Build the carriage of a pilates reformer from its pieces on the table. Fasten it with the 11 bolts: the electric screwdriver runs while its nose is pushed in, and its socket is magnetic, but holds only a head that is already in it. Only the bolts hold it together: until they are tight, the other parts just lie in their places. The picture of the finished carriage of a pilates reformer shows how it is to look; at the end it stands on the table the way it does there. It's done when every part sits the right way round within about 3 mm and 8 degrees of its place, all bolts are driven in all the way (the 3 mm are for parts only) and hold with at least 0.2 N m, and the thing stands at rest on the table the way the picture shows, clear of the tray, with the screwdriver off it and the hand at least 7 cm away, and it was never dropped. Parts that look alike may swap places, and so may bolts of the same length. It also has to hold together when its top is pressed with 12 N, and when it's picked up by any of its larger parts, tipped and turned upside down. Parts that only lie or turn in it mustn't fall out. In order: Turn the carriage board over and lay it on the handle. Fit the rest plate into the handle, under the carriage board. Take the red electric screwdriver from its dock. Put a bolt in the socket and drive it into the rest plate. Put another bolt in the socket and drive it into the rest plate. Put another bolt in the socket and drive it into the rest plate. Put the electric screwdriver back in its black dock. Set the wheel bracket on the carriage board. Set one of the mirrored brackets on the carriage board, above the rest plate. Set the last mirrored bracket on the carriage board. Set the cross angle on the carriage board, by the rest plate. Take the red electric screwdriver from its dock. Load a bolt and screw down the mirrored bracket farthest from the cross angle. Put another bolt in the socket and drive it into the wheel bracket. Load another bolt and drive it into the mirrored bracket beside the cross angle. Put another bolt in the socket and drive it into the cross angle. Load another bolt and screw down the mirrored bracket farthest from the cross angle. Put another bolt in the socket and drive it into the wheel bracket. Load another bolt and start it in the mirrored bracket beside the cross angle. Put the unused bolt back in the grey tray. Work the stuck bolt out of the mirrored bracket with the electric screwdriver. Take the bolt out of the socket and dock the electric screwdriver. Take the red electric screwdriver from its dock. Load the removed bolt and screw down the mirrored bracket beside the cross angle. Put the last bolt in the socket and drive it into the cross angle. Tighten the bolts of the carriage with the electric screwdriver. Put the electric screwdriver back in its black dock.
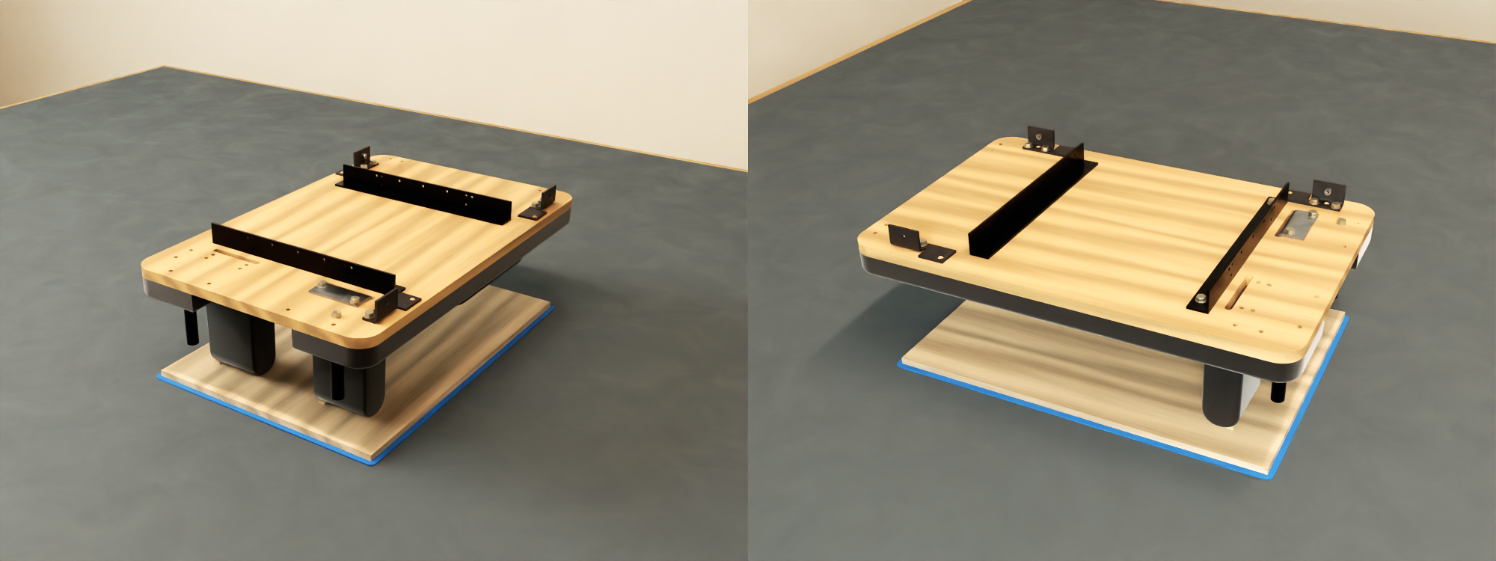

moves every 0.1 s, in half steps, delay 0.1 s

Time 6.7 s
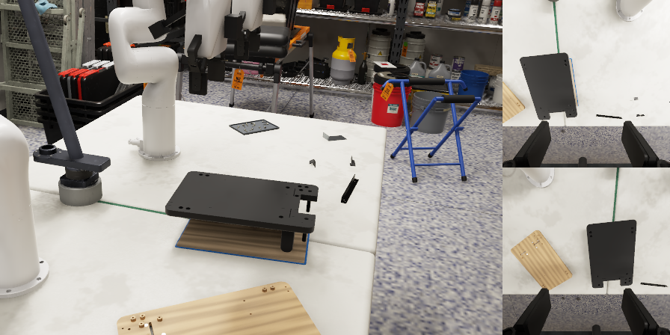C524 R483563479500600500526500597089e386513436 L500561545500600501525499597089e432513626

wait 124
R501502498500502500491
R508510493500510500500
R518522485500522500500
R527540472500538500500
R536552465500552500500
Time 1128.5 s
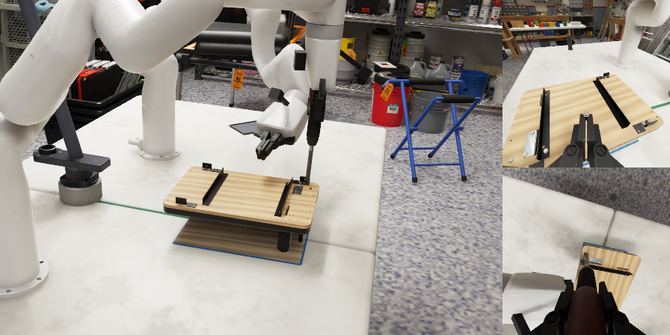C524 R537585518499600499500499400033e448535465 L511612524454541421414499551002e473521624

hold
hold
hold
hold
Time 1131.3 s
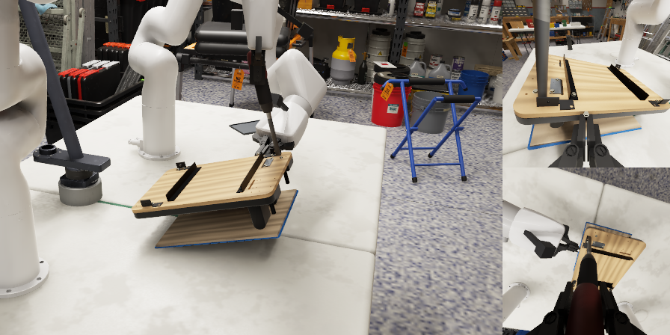C524 R505566513501600497498497400035e415514458 L511615521453540421414499551002e478524625

R498494512 L486508476
hold
R499492513 L489500491
hold
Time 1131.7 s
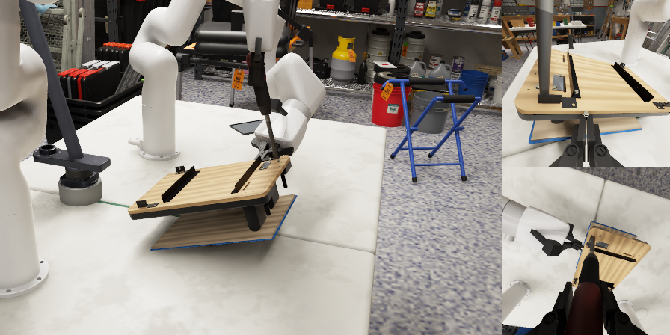C524 R504566513500600497498497400037e415514458 L510617519454541421413500550002e479525625

hold
R500490512
hold
hold
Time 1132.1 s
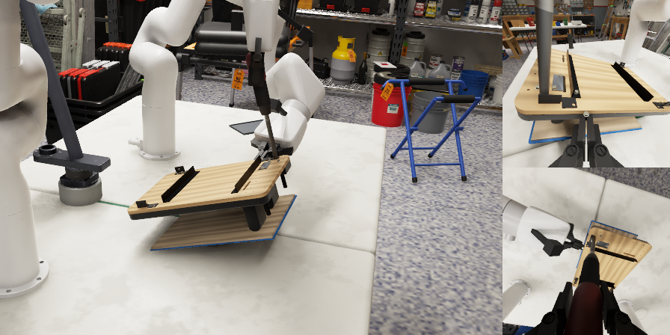C524 R504566513499600498499498400037e415514458 L510617519454541421413500550002e479525625

hold
hold
hold
hold
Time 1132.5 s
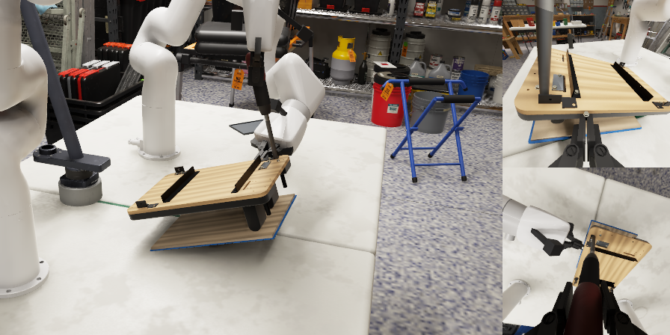C524 R504566514499600497498497400037e416514458 L510617519454541421413500550002e479525625

hold
hold
hold
hold
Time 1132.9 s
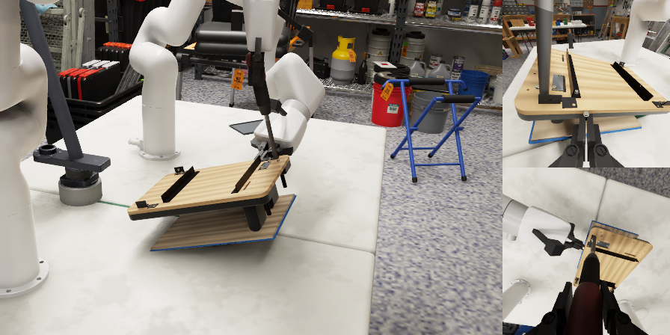C524 R504566514499600498499498400037e415514458 L510617519454541421413500550002e479525625

hold
hold
hold
hold
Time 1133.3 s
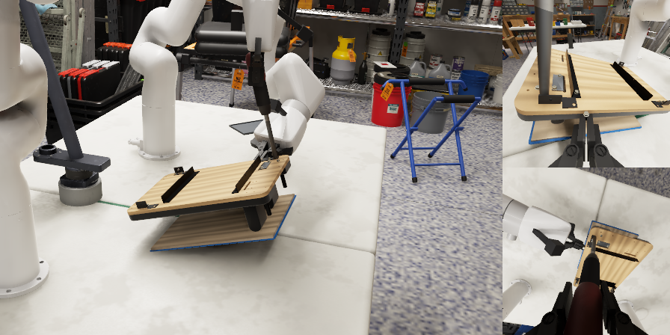C524 R504566514499600498499498400037e415514458 L510617519454541421413500550002e479525625

hold
hold
hold
R501494510
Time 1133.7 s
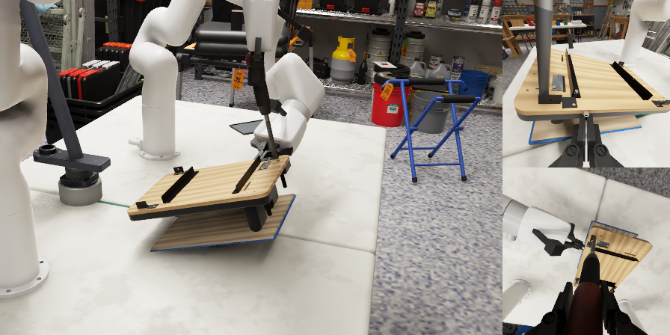C524 R504566514499600498499498400037e416514458 L510617519454541421413499550002e479525625

R501492510
hold
hold
hold
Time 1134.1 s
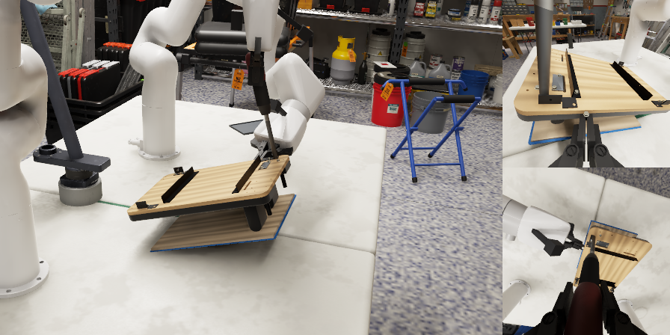C524 R504566514499600498499498400037e416514458 L510617519454541421413499550002e479525625

hold
hold
hold
hold
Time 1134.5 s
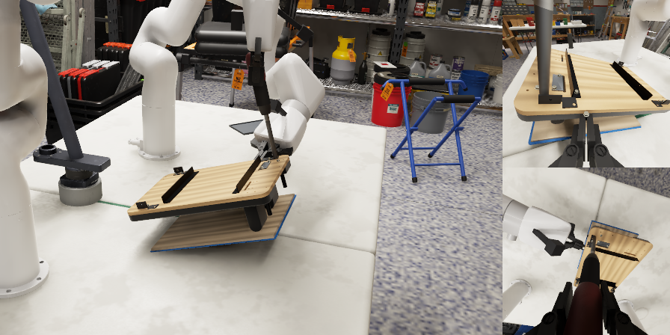C524 R504566514499600498499498400036e416514458 L510617519454541421413499550002e479525625

hold
hold
hold
hold
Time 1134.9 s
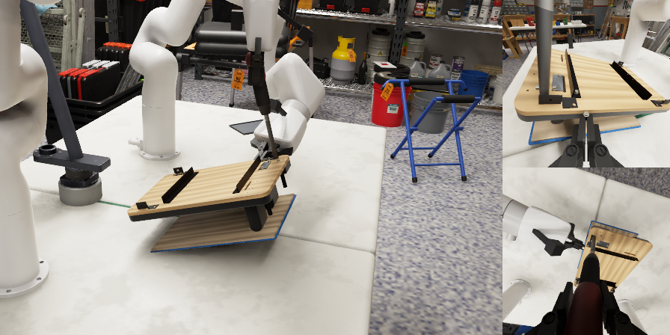C524 R504566514499600498499498400037e416514458 L510617519454541421413499550002e479525625

hold
hold
hold
hold
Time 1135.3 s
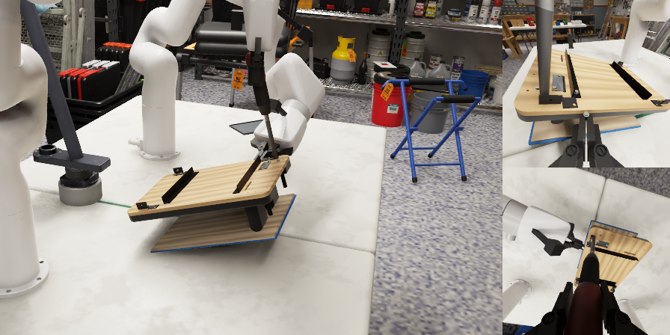C524 R504566514499600498499498400037e416514458 L510617519454541421413499550002e479525625

hold
R502494508
R501492510
hold
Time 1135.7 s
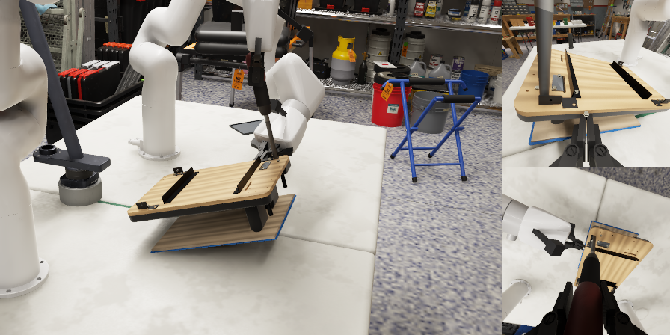C524 R504566514499600498499498400037e416514458 L510617519454541421413499550002e479525625

hold
hold
R502492508
hold
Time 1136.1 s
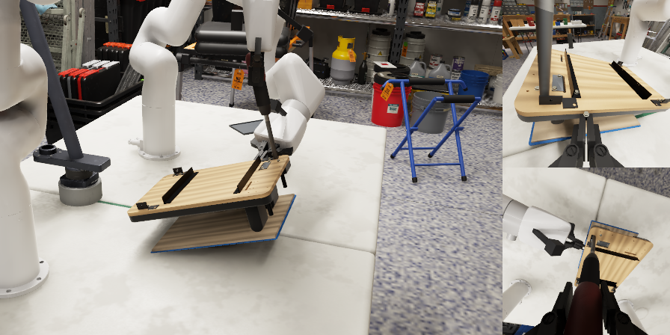C524 R504566514499600498499498400037e416514458 L510617519454541421413499550002e479525625

R505492507 L492500493
R508496507508496498500 L495502493501500503500
R513498505509496500500 L495504493
R516500504 L498506492501502505500
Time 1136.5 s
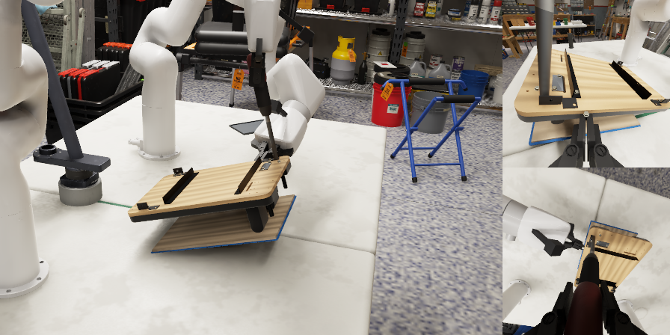C524 R505567513497600498499498400036e417515458 L511618519454541421413498550002e480526625

R519502504510498503500 L499508493501502507500
R521502503511496504500 L500508491501502507500
R525504500510496506500 L500508491502502508500
R525506500511498504500 L502510492502500508500
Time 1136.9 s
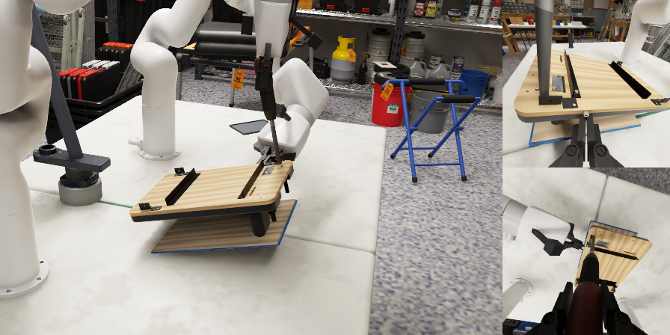C524 R509569512493600500499500400037e423517458 L512620519452539422414493550002e484529625

R529510498510498506500 L503512490502500508500e518512489
R529510498509498508500 L503512490503502511500
R529512498511498509500 L501514489503502511500
R530512501512498507500 L501514489503502511500
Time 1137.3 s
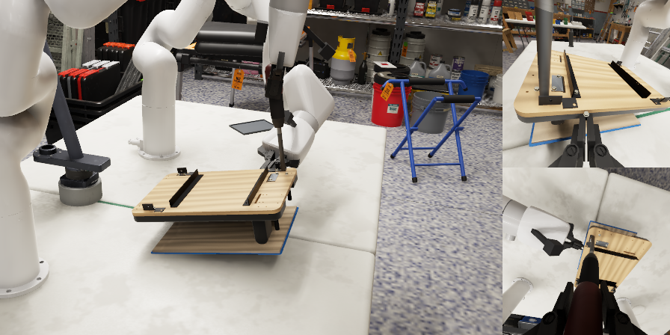C524 R515572510487599502499502400036e432521457 L514623518449538423414486550002e488532624

R528512500510498506500 L501514489501500510500
R528514500509498508500 L500514491502500508500
R525514500509498508500 L500514491502502508500
R527512497509498508500 L501514489503502511500
